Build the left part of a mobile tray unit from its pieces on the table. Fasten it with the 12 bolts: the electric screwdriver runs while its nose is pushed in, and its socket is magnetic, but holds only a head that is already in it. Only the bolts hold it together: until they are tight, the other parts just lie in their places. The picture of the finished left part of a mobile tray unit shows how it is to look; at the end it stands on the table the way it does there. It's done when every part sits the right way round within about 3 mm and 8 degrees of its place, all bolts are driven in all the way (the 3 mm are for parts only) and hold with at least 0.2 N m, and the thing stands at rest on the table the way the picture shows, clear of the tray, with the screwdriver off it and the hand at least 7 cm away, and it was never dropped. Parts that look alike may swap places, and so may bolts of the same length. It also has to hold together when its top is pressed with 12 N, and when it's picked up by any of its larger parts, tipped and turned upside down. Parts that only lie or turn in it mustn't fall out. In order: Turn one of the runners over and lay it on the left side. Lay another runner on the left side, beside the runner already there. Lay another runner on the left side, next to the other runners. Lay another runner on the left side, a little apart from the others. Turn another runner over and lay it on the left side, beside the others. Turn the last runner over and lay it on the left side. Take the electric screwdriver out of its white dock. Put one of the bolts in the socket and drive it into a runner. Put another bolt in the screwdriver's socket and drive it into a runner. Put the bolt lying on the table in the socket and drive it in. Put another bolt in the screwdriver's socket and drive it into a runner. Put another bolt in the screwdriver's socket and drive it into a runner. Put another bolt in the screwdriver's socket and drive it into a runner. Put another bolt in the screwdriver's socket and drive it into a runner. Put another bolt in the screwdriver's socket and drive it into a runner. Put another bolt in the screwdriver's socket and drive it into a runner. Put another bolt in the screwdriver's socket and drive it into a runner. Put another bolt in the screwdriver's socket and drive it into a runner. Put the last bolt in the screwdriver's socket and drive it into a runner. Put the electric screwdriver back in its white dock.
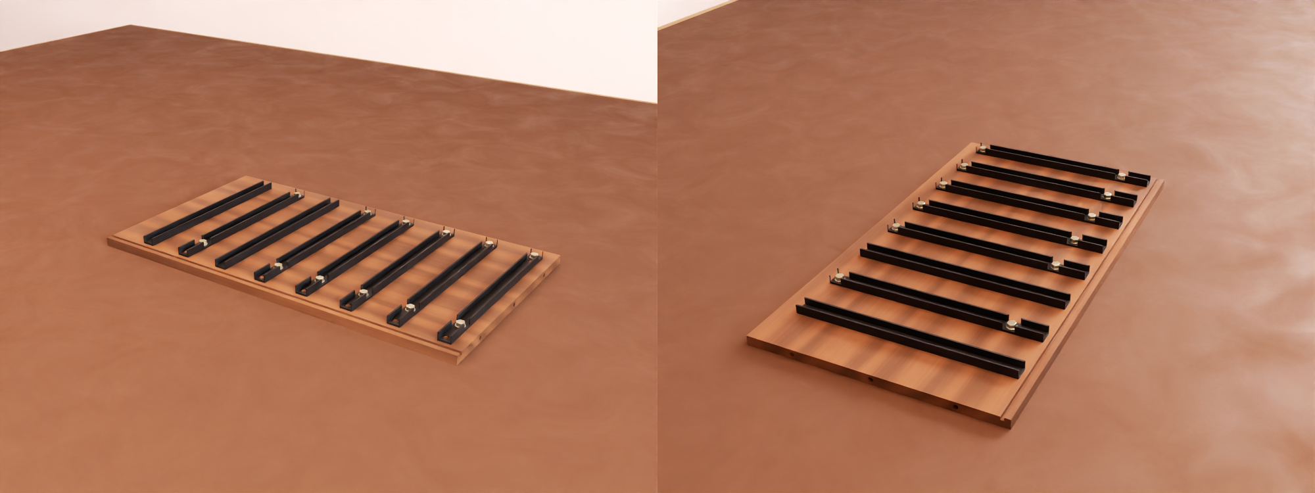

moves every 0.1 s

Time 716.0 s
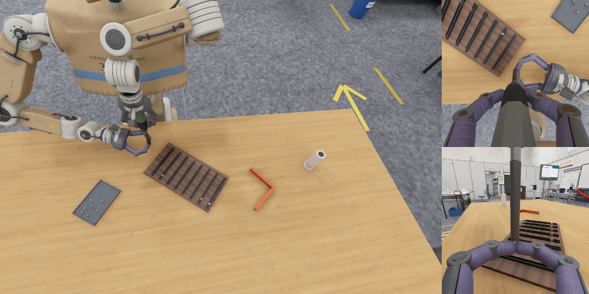C560 R457697357599505485485504401000t500493629i500506630e334678374 L456661356501600504401502484023t500519645i500479646e501578384

hold
hold
hold
hold
R501498501500499500500
R500498501500495500500
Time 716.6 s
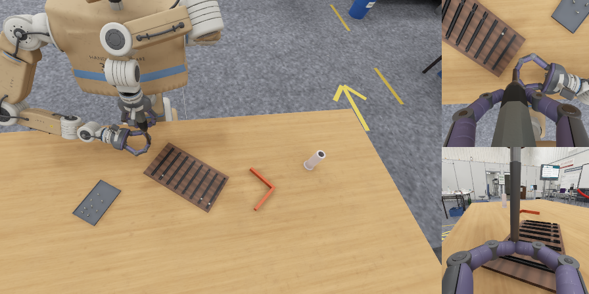C560 R457697357599505486486504401000t500493629i500506630e334678374 L456661356501600504401502484023t500519645i500479646e501578384

R499498500500492500500e499489486
R499498499500498500500
R501498500500507500500
R502498503500511500500
R501498503499511500500
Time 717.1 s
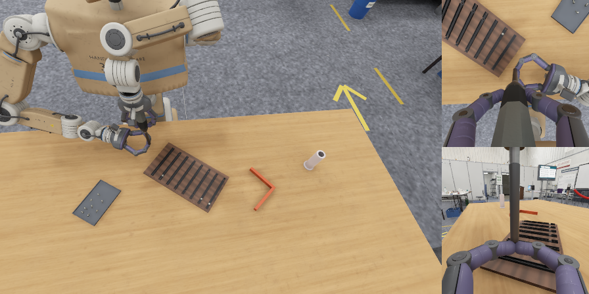C560 R457696356598505481481504402000t500493629i500506630e334678374 L456661356501600504401502484023t500519645i500479646e501578384

R501499502499503500500
R501499501500495500500
R501499500500494501500
R502498501500497501500
R502500502500499500500
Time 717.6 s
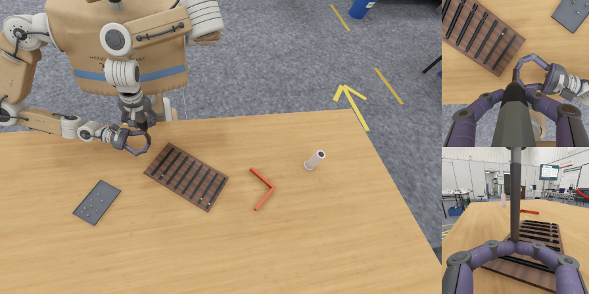C560 R457696357599505485485504401000t500493629i500506630e334678374 L456661356501600504401502484023t500519645i500479646e501578384

R501503502
R500506501
R501507501 Li500534483
R501504501t500502500
R501501501t500502499
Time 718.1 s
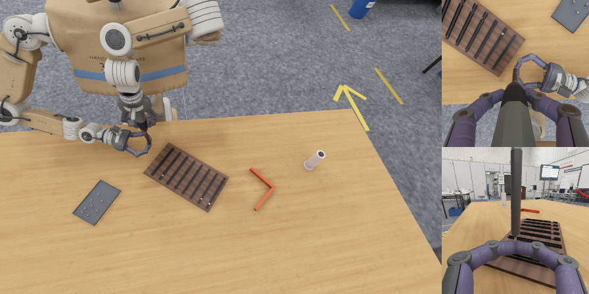C560 R457699357599505485485504401000t500494629i500504629e335679375 L456661356501600504401502484023t500519645i500479646e501578384

Rt500503499i500495498
hold
hold
hold
Rt500503498i500495497
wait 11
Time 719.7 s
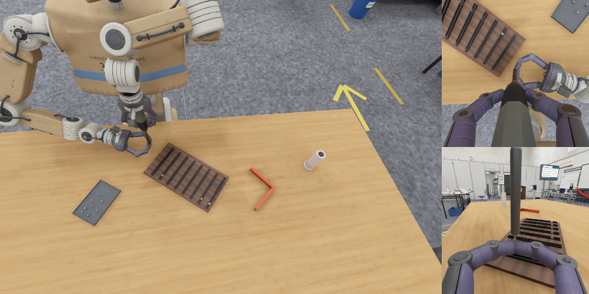C560 R457699357599505485485504401000t500494629i500504630e335679375 L456661356501600504401502484023t500519645i500479646e501578384

hold
hold
hold
hold
hold
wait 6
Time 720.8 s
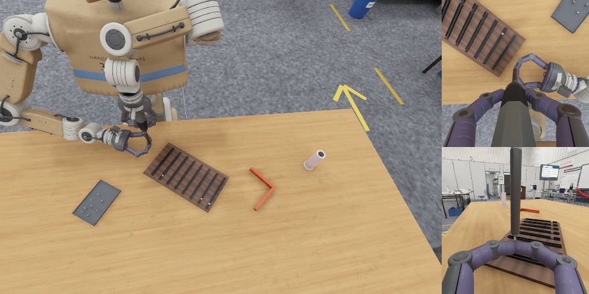C560 R457699357599505485485504401000t500494629i500504630e335679375 L456661356501600504401502484023t500519645i500479646e501578384

hold
hold
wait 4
Rt500501499i500498498
Rt500496500i500504500
Rt500492501i500509501
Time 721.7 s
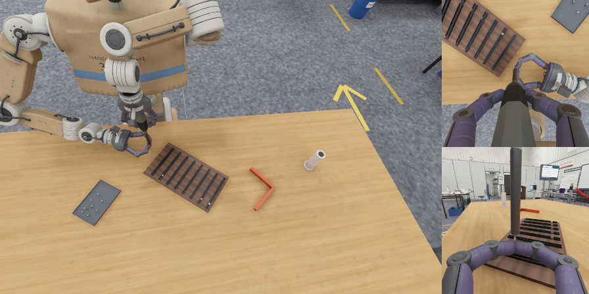C560 R457699357599505485485504401000t500491629i500506629e335679375 L456661356501600504401502484023t500519645i500479646e501578384

Ri500509501
hold
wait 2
Ri500501500
hold
hold
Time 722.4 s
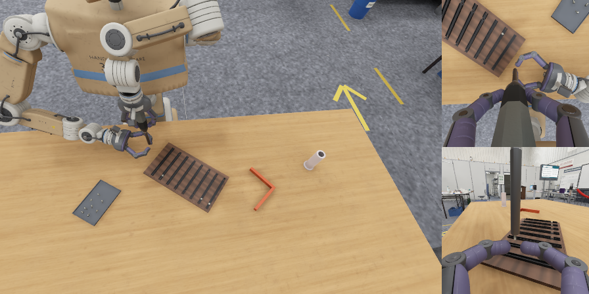C560 R457699357599505485485504401012t500486630i500514630e335679375 L456661356501600504401502484023t500519645i500479646e501578384

hold
R500499501 L501498501
R494499502 L504496498
R485500503498499502500t500503500i500497500 L508493493
R482500497492497508500t500502499i500497499 L515498483
R483499488485494515500t500504498i500494497 L523507473
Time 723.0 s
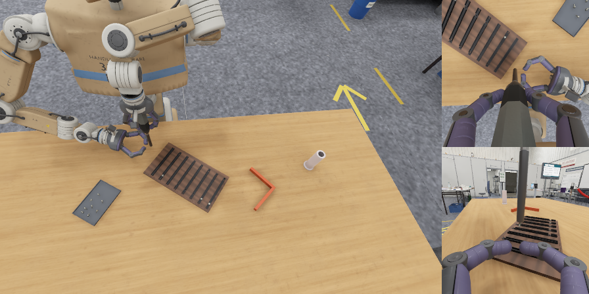C560 R452700356599509486486498401008t500488630i500512630e330675374 L459660353501600504401502484023t500519645i500479646e502578384

R484497480478492521500t500504498i500494497 L529514467
R482495476473490526500i500496498e489459468 L531514464499500501500
R482494475471488528500t500499501i500502502 L531514465
R483494474472485528500 L530514466
R483494475474482527500 L527514471
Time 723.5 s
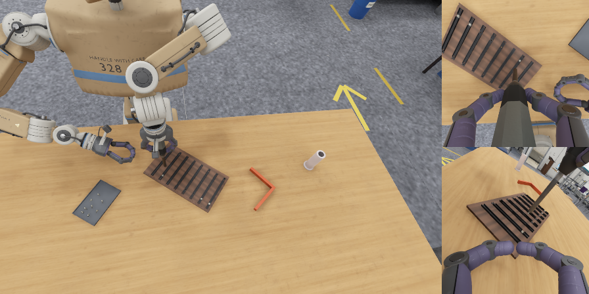C560 R444699344590543492515453413003t500490629i500509629e327656359 L475669335500600504401501484023t500519645i500480646e505585379

R483495474475479527500t500499501 L522512476
R484496474477476527500 L516510483
R484498474479474527500e529457469 L511509489
R484500475481472526500 L508508493
R484502476483470526500 L508508495
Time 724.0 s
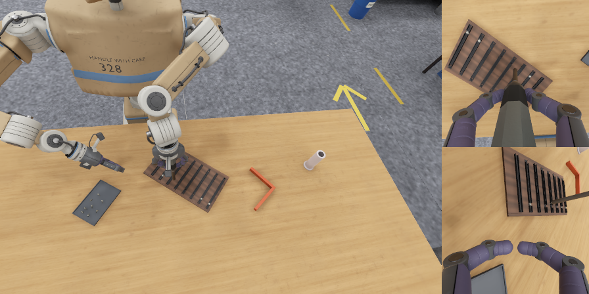C560 R434699330565576499568441456005t500489630i500510630e337636346 L483675326500600504401501485023t500519645i500480646e504591376

R484503477485469525500 L508508495
R485504476486468525500 L507509496
R486506476489466524500 L504505498499500500500
R487507477493465523500
R487508477496464521500
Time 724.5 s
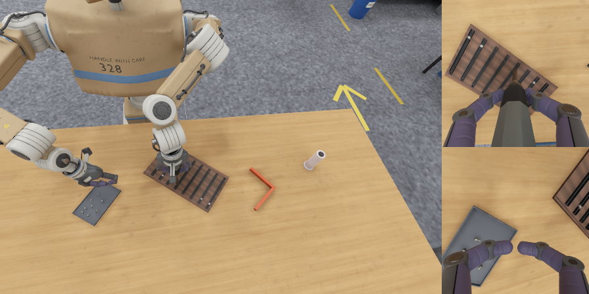C560 R425703316527596506594472518005t500489630i500510630e361621339 L485679323500600503401501484023t500519645i500480646e505594374

R486509477499464521500e581486503 L501498503
R487510479500467519500 Le498502499
R490509481499473515500
R495509488498481510500
R498515496498489506500
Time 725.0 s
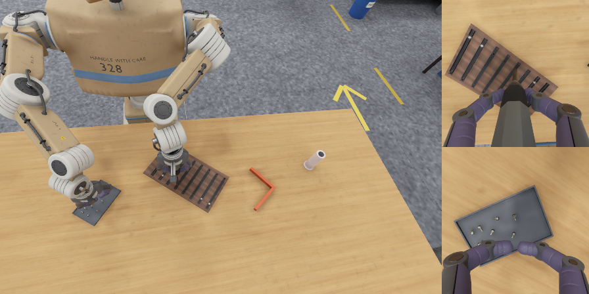C560 R419709305494599510577498564005t500489630i500510630e394620344 L486679324500600503401501484023t500519645i500480646e505593374

R500517500499495503500
R500517502
R501512503
hold
hold
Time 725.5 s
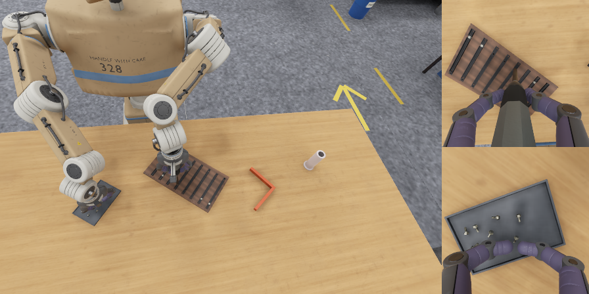C560 R419716305491599509574500567005t500489630i500510630e399627346 L486679324500600503401501484023t500519645i500480646e505593375

hold
hold
hold
hold
hold
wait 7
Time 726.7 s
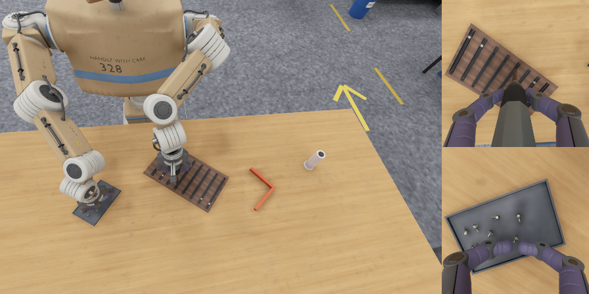C560 R419716305491599509574501567005t500489630i500510630e399627346 L486679324500600503401501484023t500519645i500480646e505593375

hold
hold
hold
hold
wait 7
L500500502
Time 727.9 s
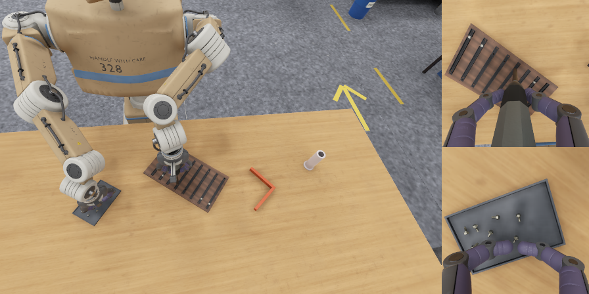C560 R419716305491599509574501567005t500489630i500510630e399627346 L486679324500600503401501484023t500519645i500480646e505593375

L501503503
L501504503
L501502503
L500500502
L500499502
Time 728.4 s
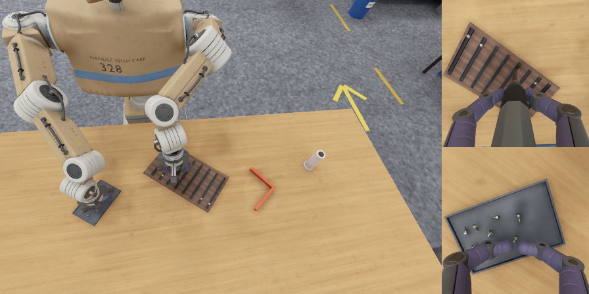C560 R419716305491599509574501567005t500489630i500510630e399627346 L486681324500600503401501484023t500519645i500480646e506594374

L500499502
L500500502
Lt500477489
hold
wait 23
L499499502
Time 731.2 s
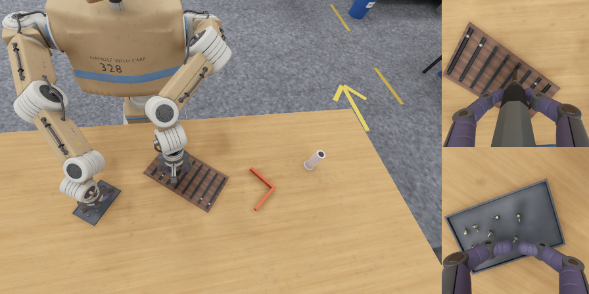C560 R419716305491599509574501567005t500489630i500510630e399627346 L486682324500600503401501484023t500519645i500480646e506595374

L499501502
L500504502
L500505502
L500507502
L500509502
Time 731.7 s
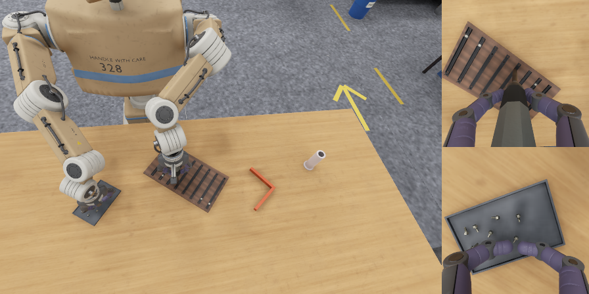C560 R419716305491599509574501567005t500489630i500510630e399627346 L486683324500600503401501484023t500519645i500479646e506596374

L500510503t500478490
L501511503
L501512503
L501513502
L501514503
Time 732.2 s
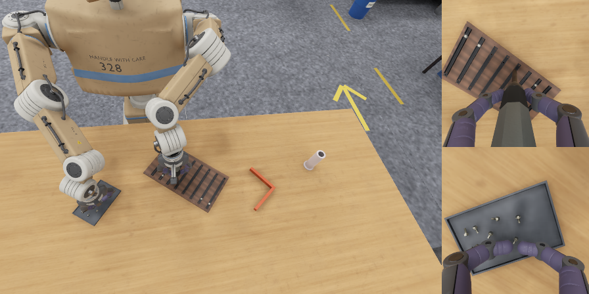C560 R419716305491599509574501567005t500489630i500510630e399627346 L485684324500600502401500484023t500518645i500479646e506596373

L501514503
L501514503
L501515503
hold
hold
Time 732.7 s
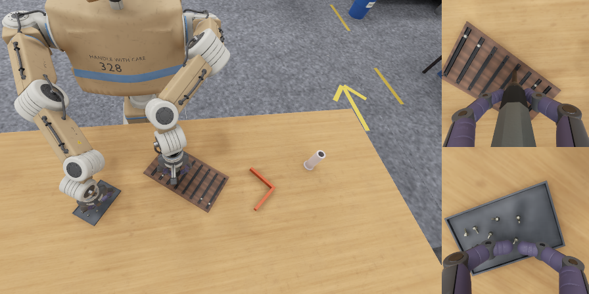C560 R419716305491599509574501567005t500489630i500510630e399627346 L485684324500600502401500484023t500518645i500479646e506597373

hold
hold
L501515503
hold
hold
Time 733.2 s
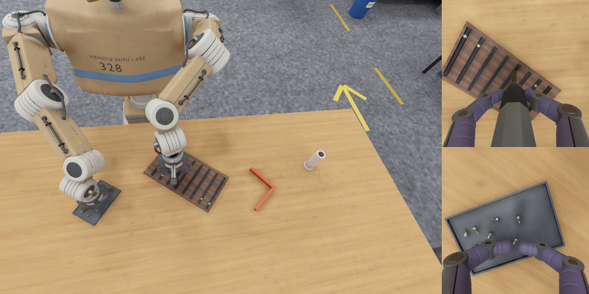C560 R419716305491599509574501567005t500489630i500510630e399627346 L485685324500600502401500484023t500518645i500479646e506597373

hold
hold
L501515503
hold
hold
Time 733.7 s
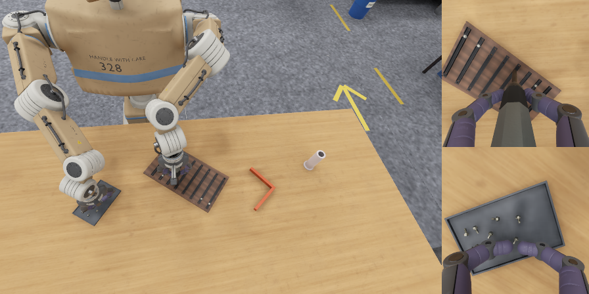C560 R419716305491599509574501567005t500489630i500510630e399627346 L485685324500600502401500484023t500518645i500479646e506597373

hold
R500499501 L501515503
hold
hold
hold
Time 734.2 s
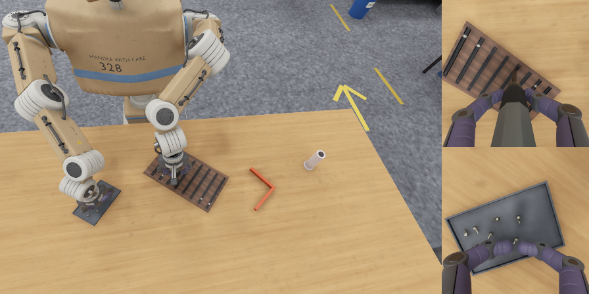C560 R419716305491599509574501567005t500489630i500510630e399627346 L485685324500600502401500484023t500518645i500479646e506597373

hold
hold
hold
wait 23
L501511503
L501507503
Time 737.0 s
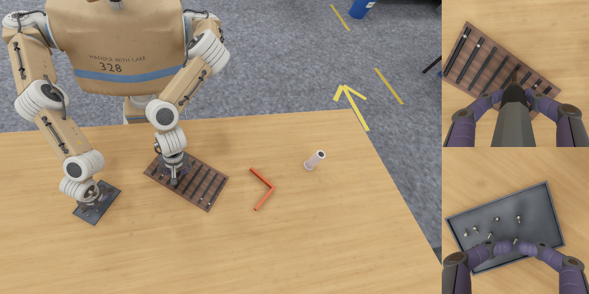C560 R419716305491599509574500567005t500489630i500510630e399627346 L486685324500600503401500484023t500518645i500479646e506597373

L501503502
L502499502500500501500
L507498503499500505500
L513500504498500510500
L516502505498500513500
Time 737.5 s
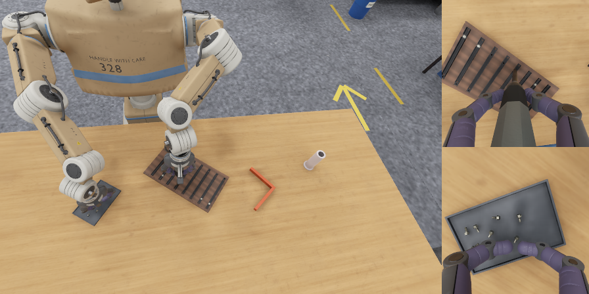C560 R419716305491599509574501567005t500489630i500510630e399627346 L489684324491600501402491484023t500519645i500479646e514596374

L516502505498500514500
L516502505498500514500
L516503504498500514500
L516505503498501513500
L516505503498501513500
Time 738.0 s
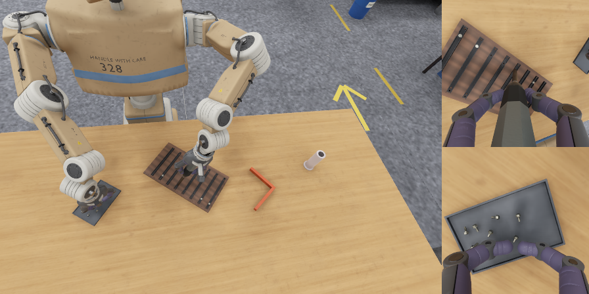C560 R419716305491599509574501567005t500489630i500510630e399627346 L497685326468595497406467486023t500519645i500479646e535599380

L514502503498500512500
L512498503498500509500
L507488502499500505500
L503477502
L500474502
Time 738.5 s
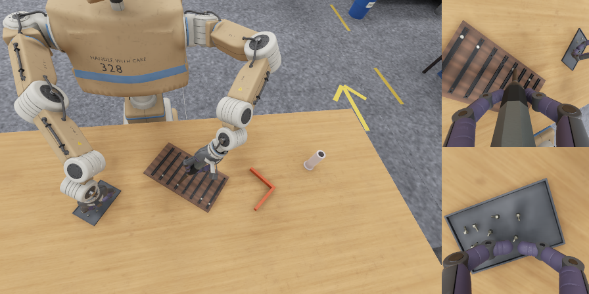C560 R419716304491599509574501567005t500489630i500510630e399627346 L501680326457590494411457487023t500519645i500479646e545600385

L499477502
L499485501
hold
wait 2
L499498502
hold
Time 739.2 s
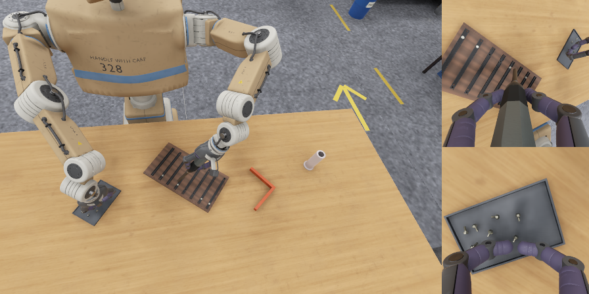C560 R419716305491599509574501567005t500489630i500510630e399627346 L501675327457590495411457487023t500519645i500479646e544597386

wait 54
Li500534484
hold
R497499503
R496501503
R496502503
R497503504
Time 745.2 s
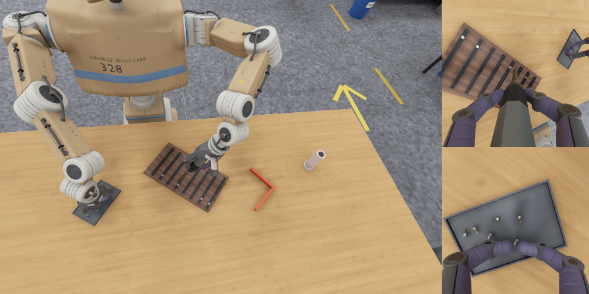C560 R418717305491599509574501567005t500489630i500510630e399627346 L501675327457590495411457487023t500519645i500479646e544597386

R497503503
R497503503
R498502503
R498502503
R498501503
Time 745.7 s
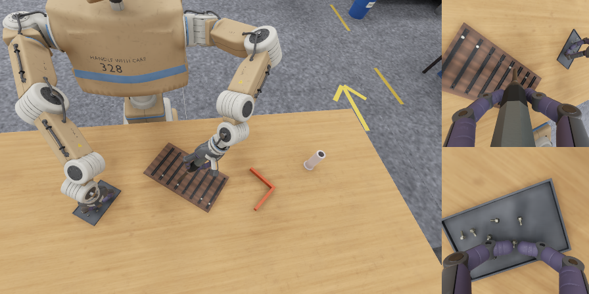C560 R418719305491599509574501567005t500489629i500510630e399629346 L501675327457590495411457487023t500519645i500479646e544597386

hold
R499500503
Rt500499501i500501501
hold
hold
hold
hold
Ri500502502
Rt500498502
hold
hold
hold
Rt500498502
Ri500503502
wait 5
Ri500503502
hold
hold
Rt500498502
hold
Rt500497503
hold
Rt500503501i500497501
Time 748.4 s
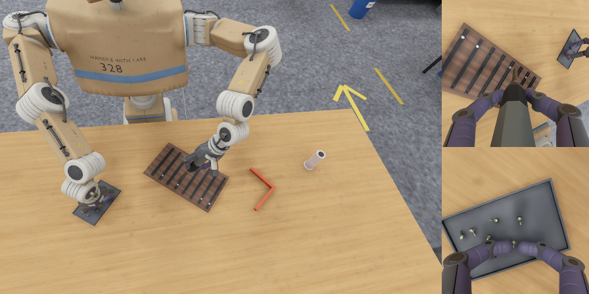C560 R418719305491599509574501567006t500489630i500511631e399629346 L501675327457590495411457487023t500519645i500479646e544597386

Rt500504500i500495500
Rt500504500
Rt500504500i500495500
Rt500499500i500499500
Rt500501499i500496498
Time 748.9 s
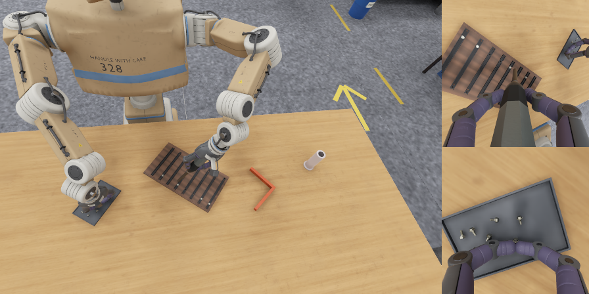C560 R418719305491599509574501567000t500493630i500507631e399629346 L501675327457590495411457487023t500519645i500479646e544597386

Rt500502498i500495497
Rt500503498i500495497
hold
R497496503
R497492503
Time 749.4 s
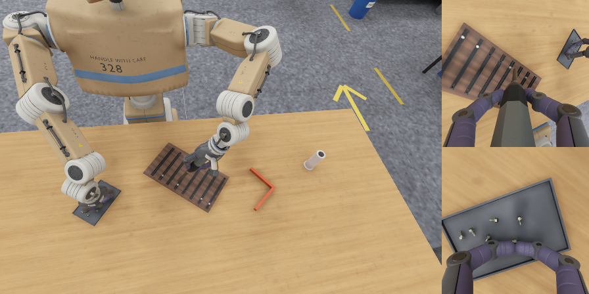C560 R418719305491599509574501567000t500493629i500506630e399629346 L501675327457590495411457487023t500519645i500479646e544597386

R498490503
R499490504
hold
hold
hold
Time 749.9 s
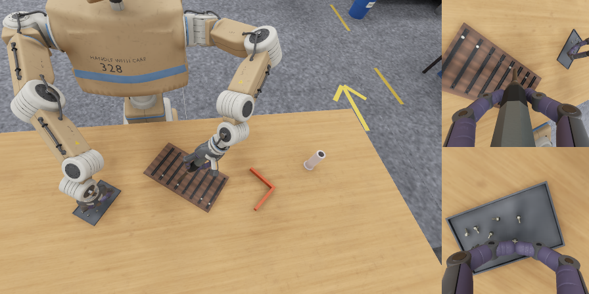C560 R418716305491599509574501567000t500493629i500506630e398626345 L501675327457590495411457487023t500519645i500479646e544597386

hold
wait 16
R499495503 L496496504500500499500
R499486503500501499500 L487492510500501496500i500534483
R501479505501506497500 L477486517500501493500
R503479511503515491500 L465479523500502490500
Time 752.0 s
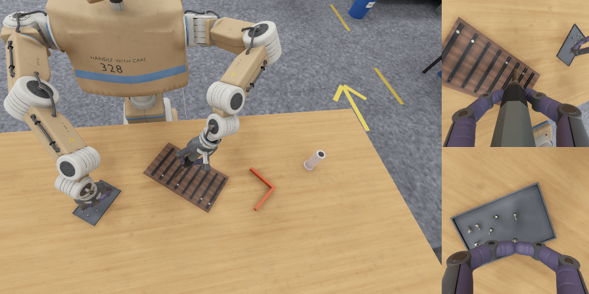C560 R420710306495599511578498562000t500493629i500506630e396622345 L495672331463593495408463487023t500519645i500479646e542594387

R506485517506523486500 L459477526501503488500
R509488520507527483500 L455478528502503487500
R511490522508529482500 L455480530502502487500
R512490522510531481500 L455483533502503488500
R512491522514530481500 L456487534502503488500
